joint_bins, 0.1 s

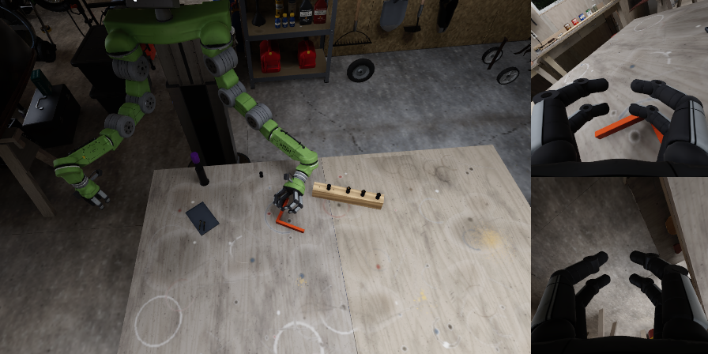R joints 20 13 68 30 122 144 43, 559 -370 137, 0 -1 -100, 50 87 -1, 28, tips 18 -22 147, 18 22 147, -18 22 147, -18 -22 147. L joints 45 13 48 19 103 -89 -7, 642 421 105, 82 -51 -26, -57 -68 -45, 26, tips 18 21 130, 18 -21 131, -18 -21 131, -18 21 131. Torso joints 641. Base. Camera 1316 402 1286, -59 -3 -81, 4 100 -7

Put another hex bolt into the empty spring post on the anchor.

128 128 128 128 128 128 128 57 128 128 128 128 128 128 128 128 128 128 128 128 120 129 129 130 122 122 125 52 128 128 128 128 128 128 128 128 128 128 128 128 128 128 128 128
